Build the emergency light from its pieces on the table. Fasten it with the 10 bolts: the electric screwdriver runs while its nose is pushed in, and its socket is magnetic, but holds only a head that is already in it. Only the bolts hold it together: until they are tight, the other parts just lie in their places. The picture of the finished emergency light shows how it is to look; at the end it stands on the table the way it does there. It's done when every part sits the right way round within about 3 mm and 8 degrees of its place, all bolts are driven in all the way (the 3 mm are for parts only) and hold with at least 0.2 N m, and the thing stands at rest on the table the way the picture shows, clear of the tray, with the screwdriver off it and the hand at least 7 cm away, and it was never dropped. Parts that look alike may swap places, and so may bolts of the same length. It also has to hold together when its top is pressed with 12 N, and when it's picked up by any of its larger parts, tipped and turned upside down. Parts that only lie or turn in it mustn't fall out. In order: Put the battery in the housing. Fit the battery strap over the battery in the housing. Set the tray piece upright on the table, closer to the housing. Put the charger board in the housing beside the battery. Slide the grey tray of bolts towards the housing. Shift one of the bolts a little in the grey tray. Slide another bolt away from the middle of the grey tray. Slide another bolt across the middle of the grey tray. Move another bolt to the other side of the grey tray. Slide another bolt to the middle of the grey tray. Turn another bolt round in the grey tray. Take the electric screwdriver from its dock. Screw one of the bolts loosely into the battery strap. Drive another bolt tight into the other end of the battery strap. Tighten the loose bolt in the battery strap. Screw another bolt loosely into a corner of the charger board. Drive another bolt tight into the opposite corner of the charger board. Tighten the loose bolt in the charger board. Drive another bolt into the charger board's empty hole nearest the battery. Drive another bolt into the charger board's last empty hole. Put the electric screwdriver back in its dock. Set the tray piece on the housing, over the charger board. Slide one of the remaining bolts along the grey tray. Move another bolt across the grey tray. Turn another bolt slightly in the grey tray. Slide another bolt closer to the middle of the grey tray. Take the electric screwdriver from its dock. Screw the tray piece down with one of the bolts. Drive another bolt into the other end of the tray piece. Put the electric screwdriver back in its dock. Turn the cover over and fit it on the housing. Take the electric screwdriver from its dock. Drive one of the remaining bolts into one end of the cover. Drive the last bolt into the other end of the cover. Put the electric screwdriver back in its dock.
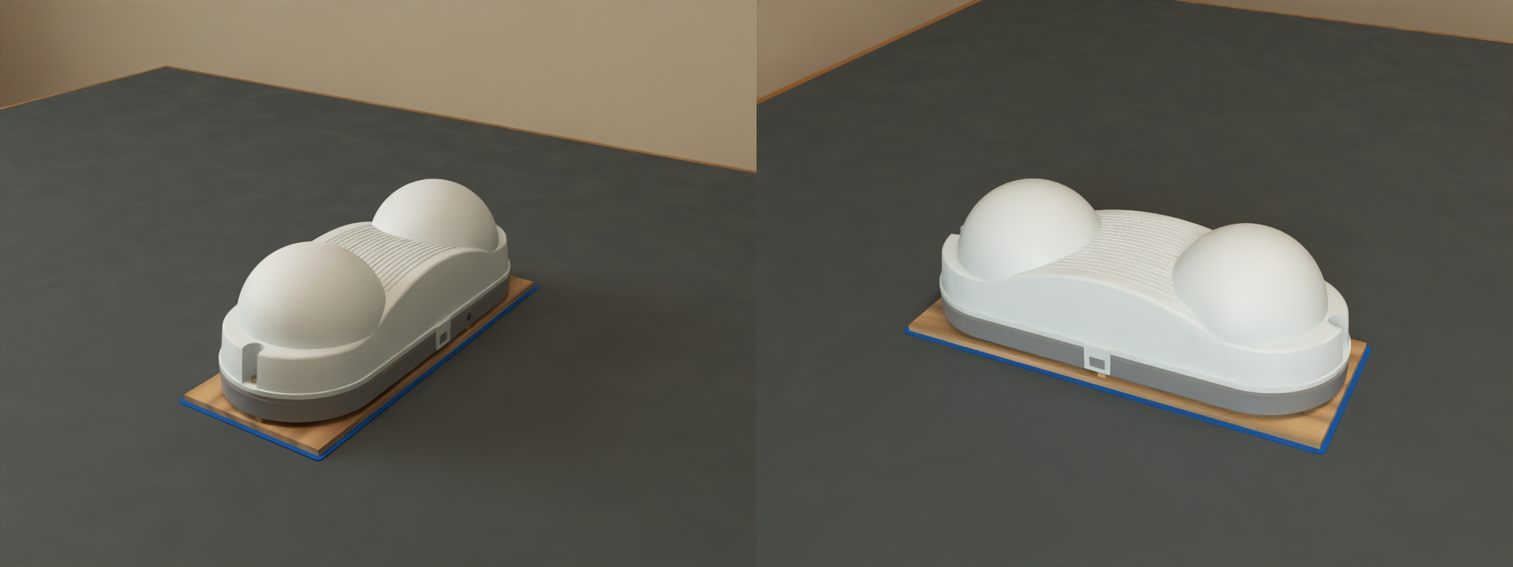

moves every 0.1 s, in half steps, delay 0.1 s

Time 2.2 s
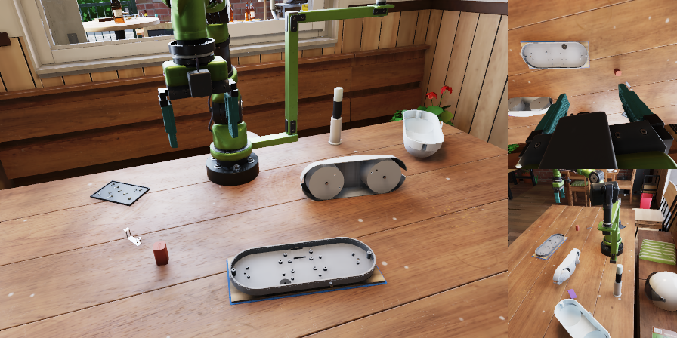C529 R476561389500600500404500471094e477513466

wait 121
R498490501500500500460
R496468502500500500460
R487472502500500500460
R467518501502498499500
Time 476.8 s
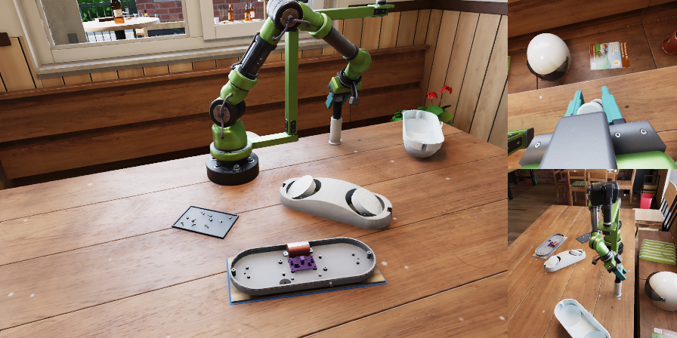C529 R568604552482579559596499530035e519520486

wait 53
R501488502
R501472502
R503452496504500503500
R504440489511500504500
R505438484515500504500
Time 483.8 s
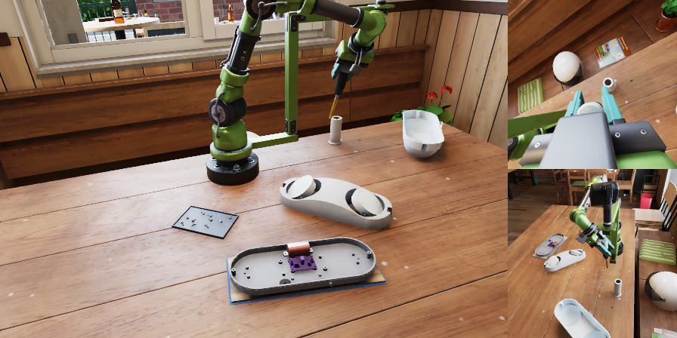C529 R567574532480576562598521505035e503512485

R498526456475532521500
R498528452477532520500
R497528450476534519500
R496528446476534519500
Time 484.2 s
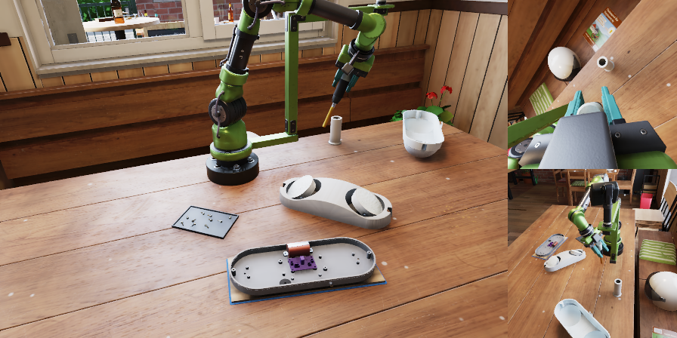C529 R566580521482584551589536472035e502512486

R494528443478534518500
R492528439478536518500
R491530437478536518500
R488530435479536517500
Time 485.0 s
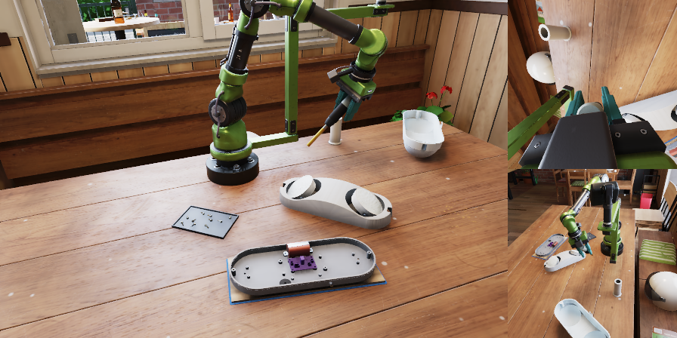C529 R561594494480593531547537420035e501512484

R469526428482538518500
R464526428482538518500
R462526427481538516500
R457524427481538516500
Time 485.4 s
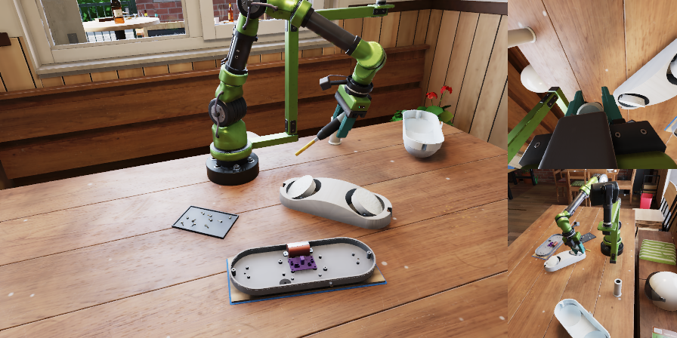C529 R555600478476594524517529406035e501512482

R453524427482538518500
R450522427482538518500
R446522426482538518500
R441520426484538517500
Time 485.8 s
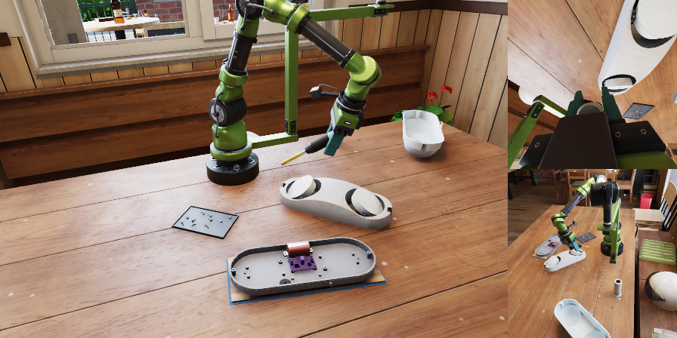C529 R546605464472594520489517402035e500513479

R439520426484538517500
R437518426482538518500
R435516427480536519500
R434516430482536518500
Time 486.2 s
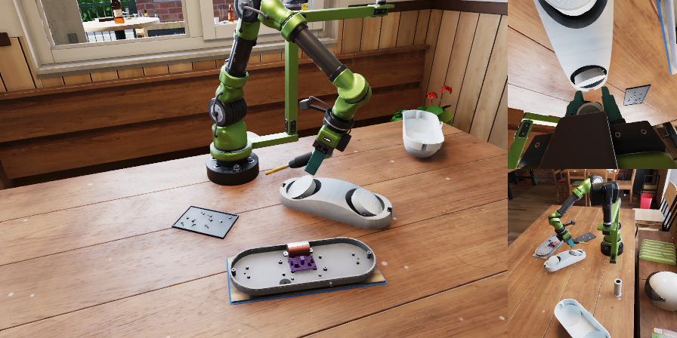C529 R533610447465592517459501409035e501514475

R430514432483538520500
R430512434481538521500
R428510435481536521500
R424510437481534521500
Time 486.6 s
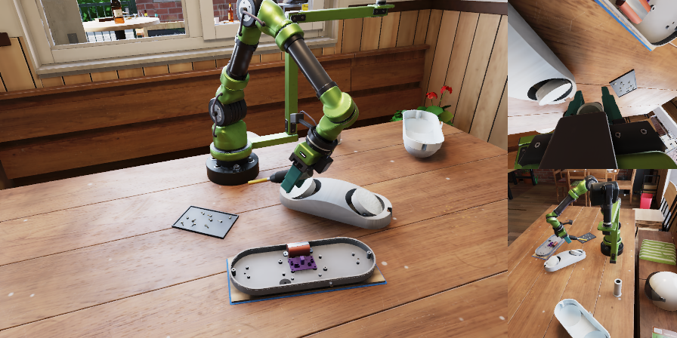C529 R516614430456588516434479428035e502517469

R422508438481534521500
R421508441481534521500
R417512445481534521500
R420516451483528520500
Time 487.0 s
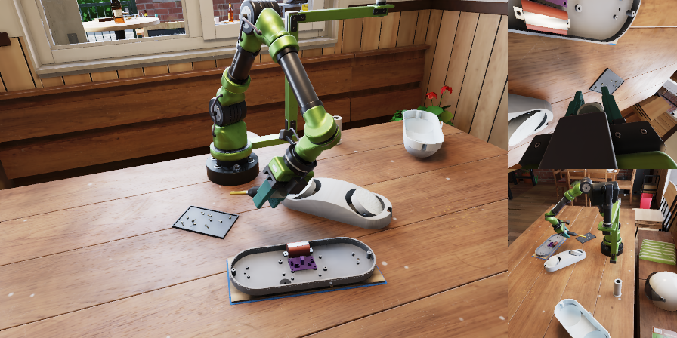C529 R498616416447583517422459452035e503520462

R427522460487520515500
R441528480491512509500
R457530499496506504500
R473528509499502503500
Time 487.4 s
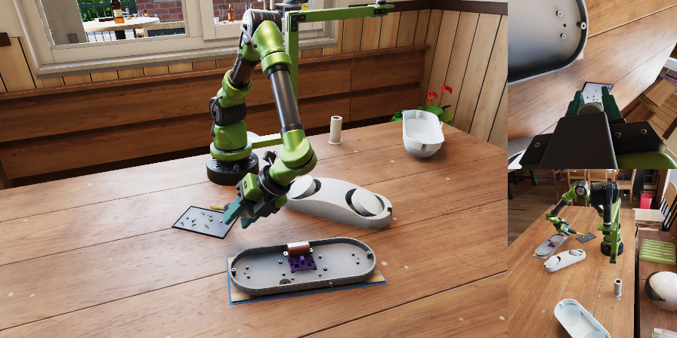C529 R484620408441579518421447470035e503525455

R484524512
R492514511500500500500
hold
R501500502
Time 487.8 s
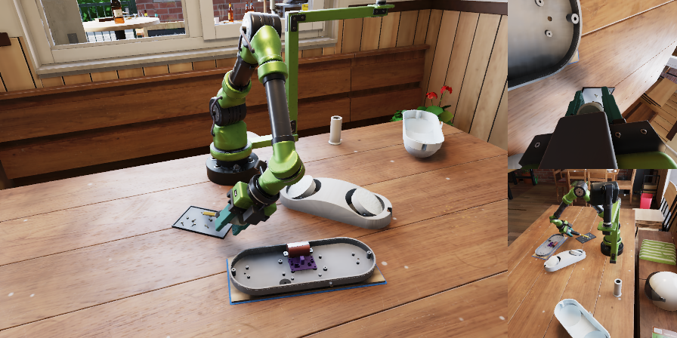C529 R478627410440578518421445472035e503526453

hold
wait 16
R498502501
R496506502
R496506504
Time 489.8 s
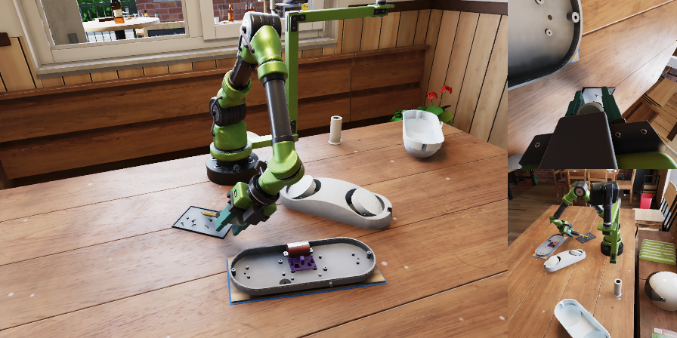C529 R478627410440578518421445472035e503526453

R496502506
R495500507
R495500507500500500500
R494500510
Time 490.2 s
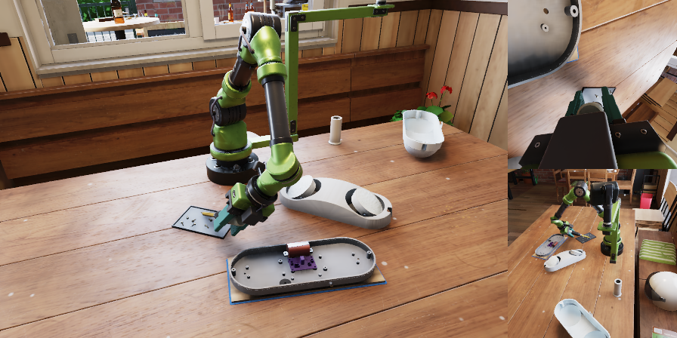C529 R477628411440578518421445472035e503526453

R491500513
R492500515
R495500516500496500500
R504500521500486500500
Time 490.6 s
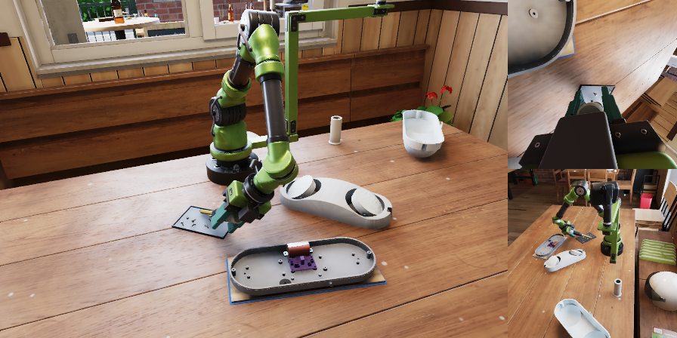C529 R475628414440578518421445472035e502525454

R512500530500476500500
R515500535500472500500
R513500531499472498500
R504500522499482498500
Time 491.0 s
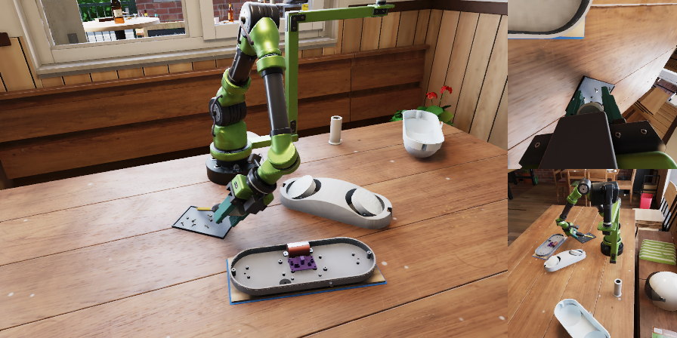C529 R477628420437577508427445460035e502521460

R497500513
R492500506
R494500505
R500500509503494496500
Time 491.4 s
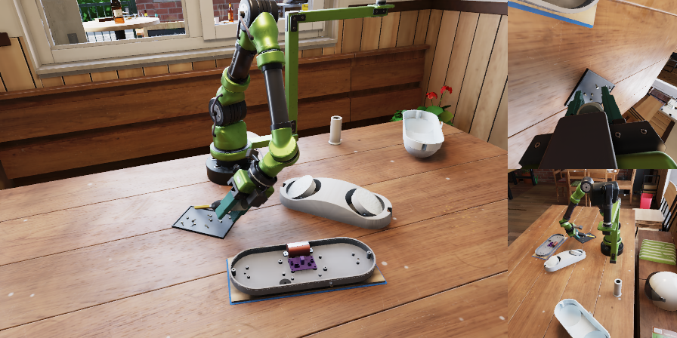C529 R476628423437577503431445454035e502519464

R506500513506486495500
R506500513513486491500
R503502510518488487500
R502502508525488483500
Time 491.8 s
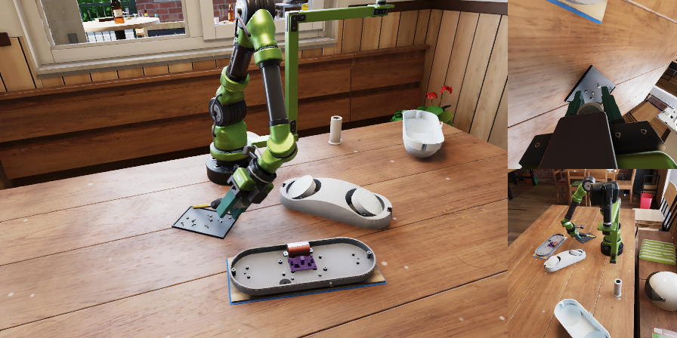C529 R477628425439579501433448447035e500517466

R503504510529486481500
R503502510530486480500
R503502510530486480500
R503502510531486482500
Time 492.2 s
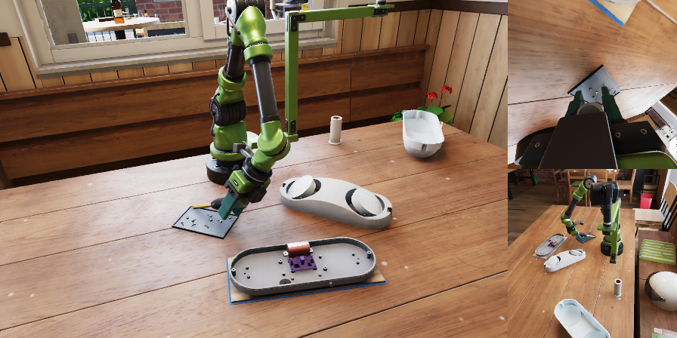C529 R478629426451587511435472430035e494516465

R504502512531486482500
R504500512530484480500
R503500510529486481500
R501500506519492488500
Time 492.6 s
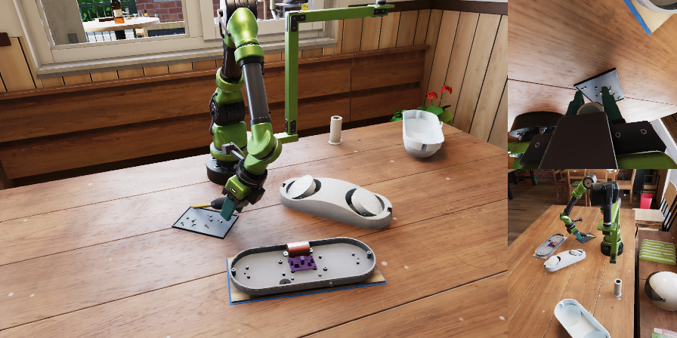C529 R480629428462589525442498419035e490517462

hold
R501500502502500499500
hold
hold
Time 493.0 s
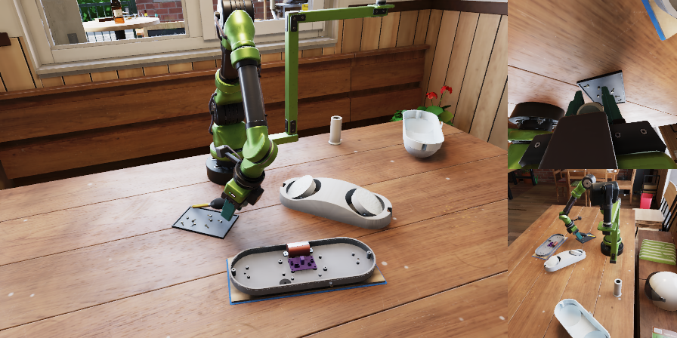C529 R480629429465589531446508416035e489518460

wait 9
R500496500
R501490497
R505480484
R508474467
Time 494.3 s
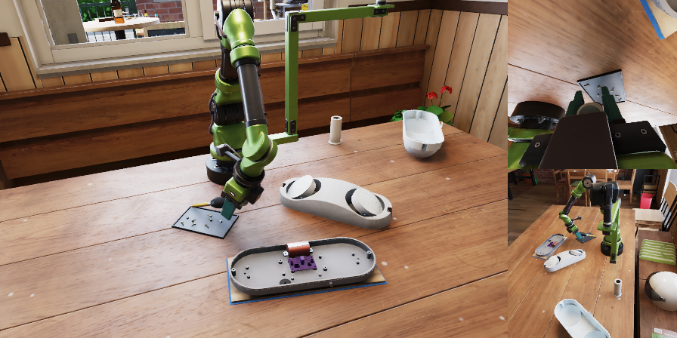C529 R480628429466589531445508417035e489517460

R510480462
R509488464
R506494477
hold
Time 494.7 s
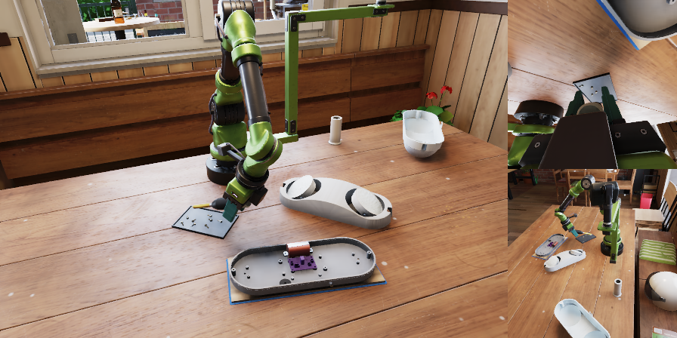C529 R482624421466589531445508417035e490519458

hold
hold
hold
hold
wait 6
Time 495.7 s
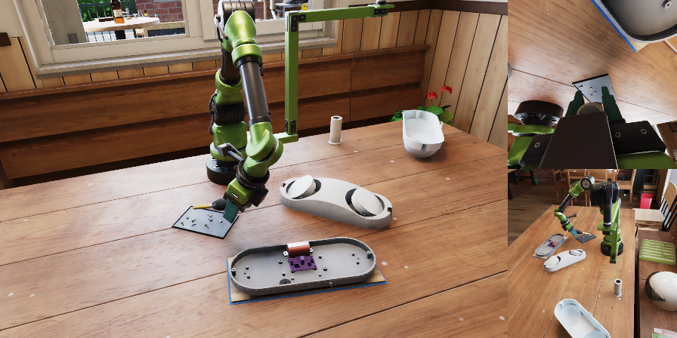C529 R482624421466589531445508417035e490519458

hold
hold
hold
hold
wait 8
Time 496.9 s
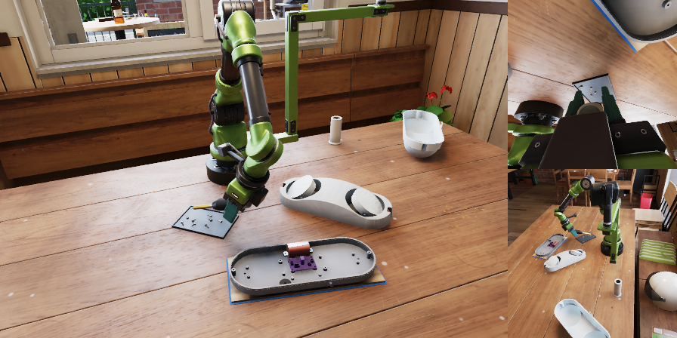C529 R482624421466589531445508417035e490519458

hold
hold
hold
hold
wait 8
